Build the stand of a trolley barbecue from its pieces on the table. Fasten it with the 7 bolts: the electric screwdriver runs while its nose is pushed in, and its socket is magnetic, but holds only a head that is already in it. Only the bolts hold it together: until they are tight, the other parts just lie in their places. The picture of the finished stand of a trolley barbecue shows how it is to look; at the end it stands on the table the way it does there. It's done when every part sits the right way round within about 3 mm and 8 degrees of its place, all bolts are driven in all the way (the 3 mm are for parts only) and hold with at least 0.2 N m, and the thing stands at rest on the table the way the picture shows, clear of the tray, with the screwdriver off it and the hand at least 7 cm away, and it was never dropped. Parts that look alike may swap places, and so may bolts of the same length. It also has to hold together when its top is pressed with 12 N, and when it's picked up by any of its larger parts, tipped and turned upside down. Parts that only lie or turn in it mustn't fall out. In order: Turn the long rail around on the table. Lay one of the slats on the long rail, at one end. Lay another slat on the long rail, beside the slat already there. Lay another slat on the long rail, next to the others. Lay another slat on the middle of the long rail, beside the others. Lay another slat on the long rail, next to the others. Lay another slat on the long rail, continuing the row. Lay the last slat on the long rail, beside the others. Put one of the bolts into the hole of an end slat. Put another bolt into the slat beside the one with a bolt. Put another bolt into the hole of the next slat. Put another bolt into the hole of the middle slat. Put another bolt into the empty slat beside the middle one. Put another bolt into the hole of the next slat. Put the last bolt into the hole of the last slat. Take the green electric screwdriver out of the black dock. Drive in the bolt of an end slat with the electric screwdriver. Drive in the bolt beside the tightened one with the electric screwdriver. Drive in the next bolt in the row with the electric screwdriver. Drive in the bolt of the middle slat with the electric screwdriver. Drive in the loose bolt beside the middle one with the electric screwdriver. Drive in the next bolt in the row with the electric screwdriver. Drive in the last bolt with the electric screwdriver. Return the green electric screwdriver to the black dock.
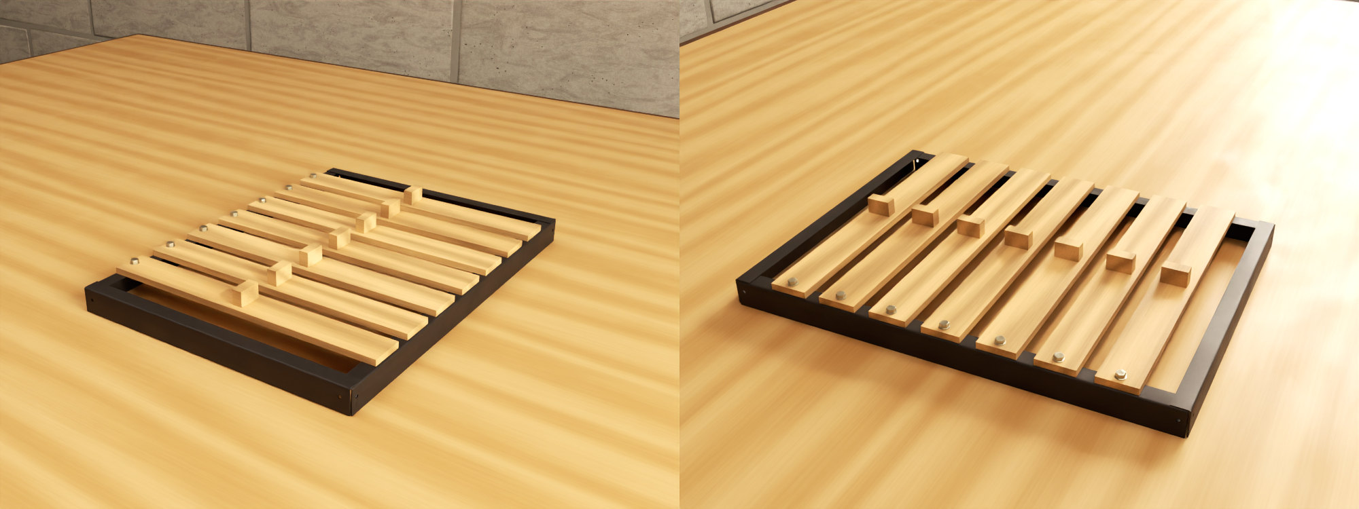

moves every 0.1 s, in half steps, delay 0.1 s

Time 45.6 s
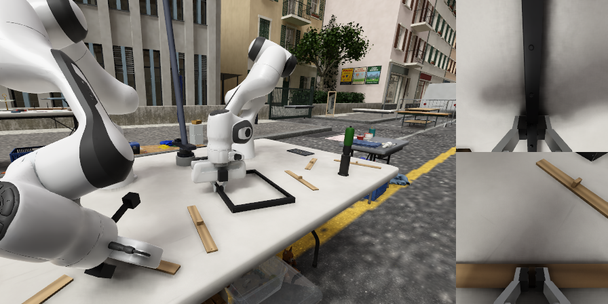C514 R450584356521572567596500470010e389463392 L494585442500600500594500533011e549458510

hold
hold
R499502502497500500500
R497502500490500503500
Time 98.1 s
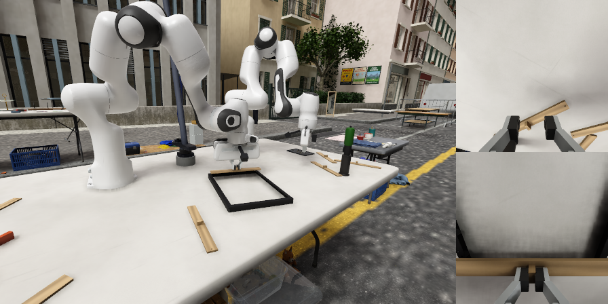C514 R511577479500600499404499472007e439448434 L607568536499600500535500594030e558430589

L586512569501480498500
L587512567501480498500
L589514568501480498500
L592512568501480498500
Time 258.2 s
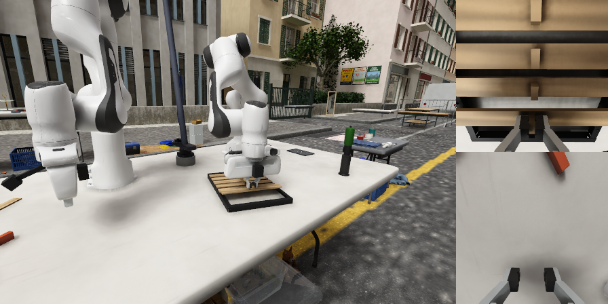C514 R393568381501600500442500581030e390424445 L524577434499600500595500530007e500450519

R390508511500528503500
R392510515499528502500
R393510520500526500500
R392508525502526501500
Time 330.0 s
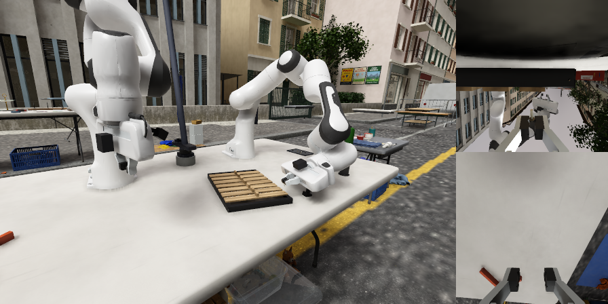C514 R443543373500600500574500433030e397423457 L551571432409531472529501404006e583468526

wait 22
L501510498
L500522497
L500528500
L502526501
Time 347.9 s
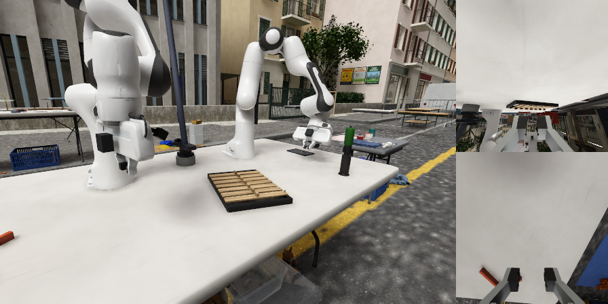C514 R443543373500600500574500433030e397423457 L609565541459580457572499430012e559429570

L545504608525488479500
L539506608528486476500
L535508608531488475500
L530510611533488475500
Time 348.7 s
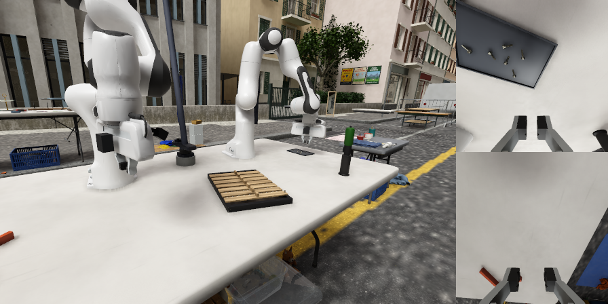C514 R443543373500600500574500433030e397423457 L624569586495599491583500444012e558428577

L510560550518494489500
L507552525
L504534508
hold
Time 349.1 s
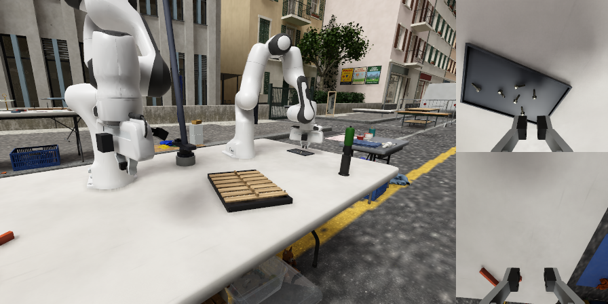C514 R443542373500600499574500433030e397423457 L625580593499600499585500447012e569434580

L500502500501500498500
hold
hold
hold
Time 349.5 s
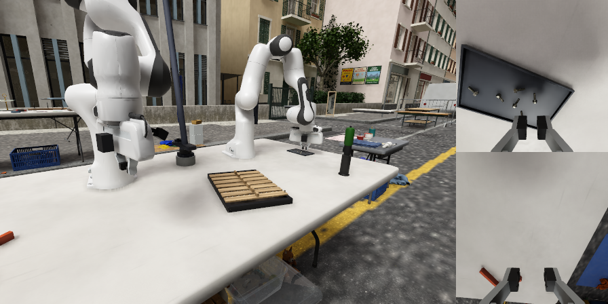C514 R443543373500600500574500433030e397423457 L625580593500600500585500447012e569434579

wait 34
L502502501500500500505
L506508502500496500500
L509516502500492500500
L507522500
L504520501500496500497
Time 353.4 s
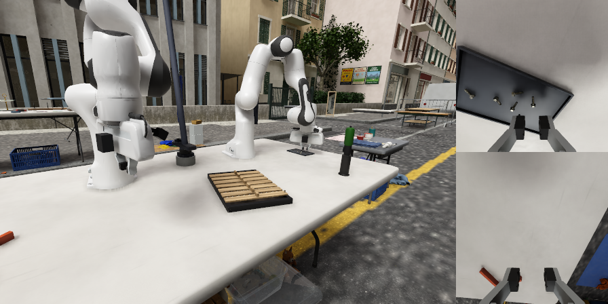C514 R443543373500600500574500433030e397423457 L626582593500600500586500449017e572436580

L502516501
L503510500
L498506499
L498504499
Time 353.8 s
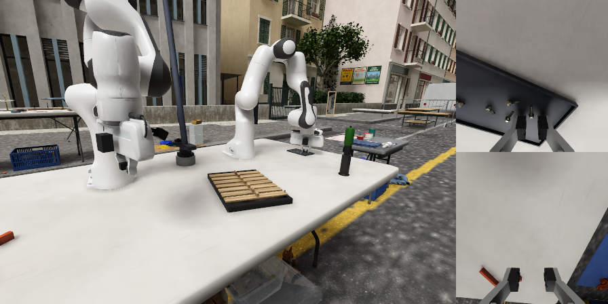C514 R443543373500600500574500433030e397423457 L627585593500600500587500450014e575438580

L498504499
L498504499
L500504500
hold
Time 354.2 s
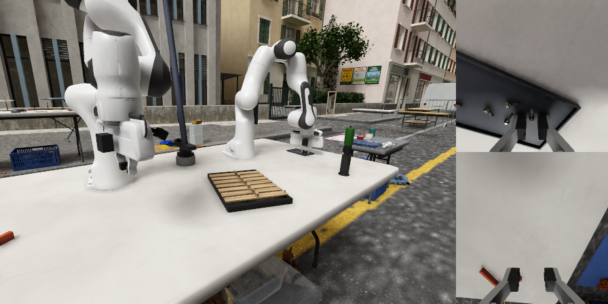C514 R443543373500600500574500433030e397423457 L627586593500600500587500450014e575438580

hold
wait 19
L500500500500500500495
hold
hold
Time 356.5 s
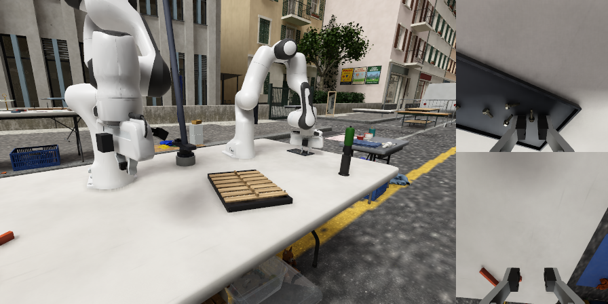C514 R443543373500600500574500433030e397423457 L627586593500600500587500450014e576438580

L500500500500500500497
hold
L500500500500500500497
hold
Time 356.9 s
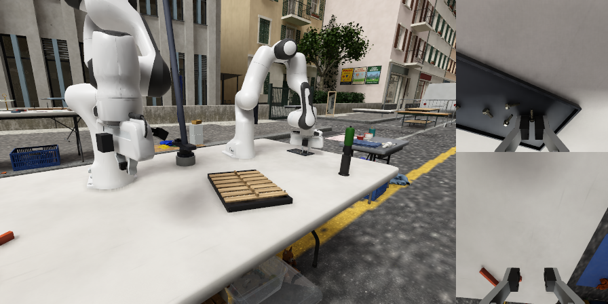C514 R443543373500600500574500433030e397423457 L627586593500600500587500450007e576438580

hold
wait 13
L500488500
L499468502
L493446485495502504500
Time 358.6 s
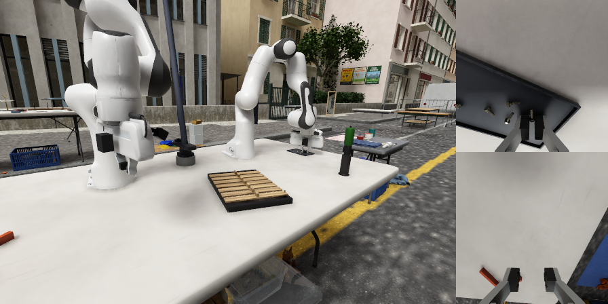C514 R443543373500600500574500433030e397423457 L627583593500600500587500450006e573436580

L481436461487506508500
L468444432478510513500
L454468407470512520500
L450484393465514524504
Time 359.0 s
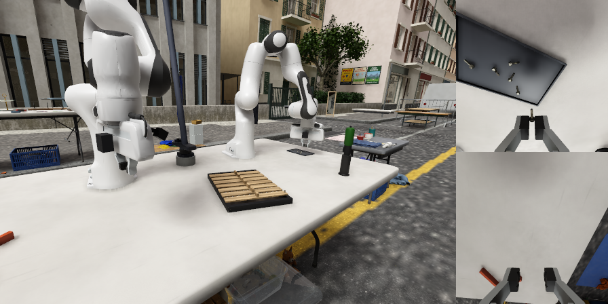C514 R443543373500600500574500433030e397423457 L621573581491599486584500445007e560429577

L448488392464514525500
L448488392465514527500
L446492395468516526500
L446494398472516524500
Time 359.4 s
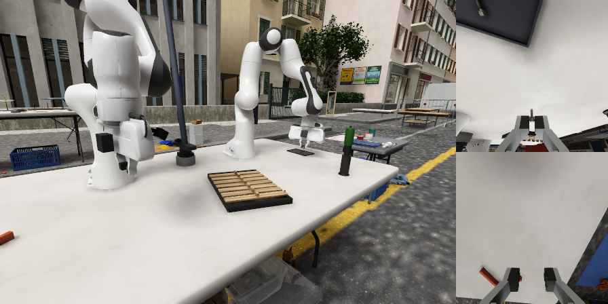C514 R443543373500600500574500433030e397423457 L609571559472590466577500437007e557428574

L447492404475514521500
L445490402479514519500
L445490400483514517500
L442492400486514512500
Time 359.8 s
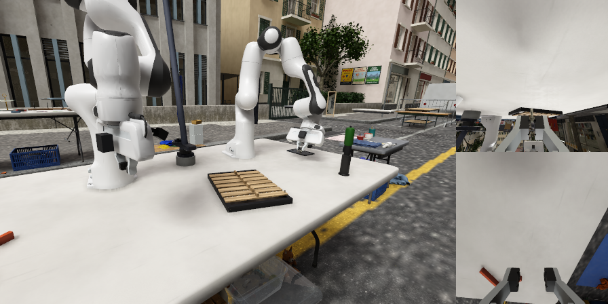C514 R443543373500600500574500433030e397423457 L598569538456579457570500429007e558428570

L438492405489514512500
L436492405490514510500
L435494402491514508500
L435498402492514507500
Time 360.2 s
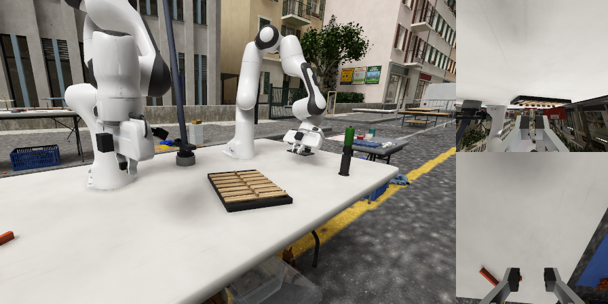C514 R443543373500600500574500433030e397423457 L585567518447573457563500422007e556428564

L437500404494516508500e512508477
L440502403493516510500
L445500402493514510500
L451498402492514511500
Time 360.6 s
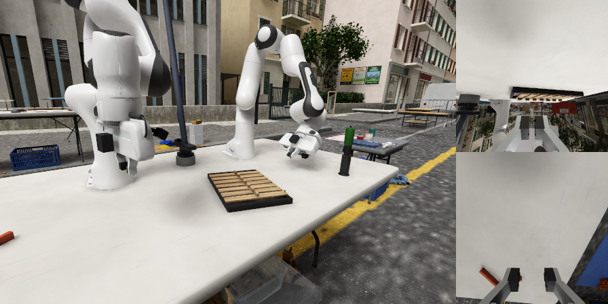C514 R443542373500600500574500433030e397423457 L572567499438568461554501416007e559430559

L458494399490514513500
L459494398491514516500
L460494396490512517500
L461496394489512519500
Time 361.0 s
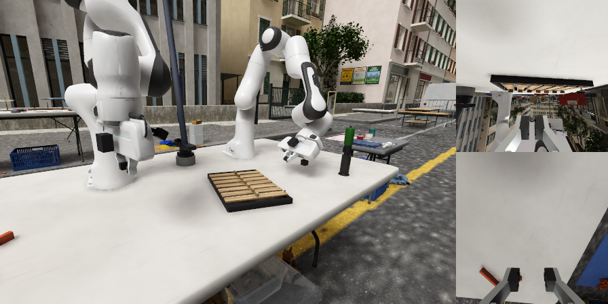C514 R443542373500600499574500433030e397423457 L563566478427559465544501410007e568436552

L465496392489512519500
L466498391490514520500e556564457
L466500391492514521500
L466506395491512523500
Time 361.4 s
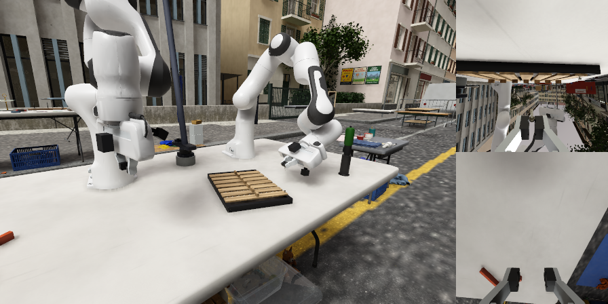C514 R443542373500600499574500433030e397423457 L556566456416546470534501406007e578449542

L464512404491508523500
L465520429491504518500
L471528459495502514500
L481524481497500508500
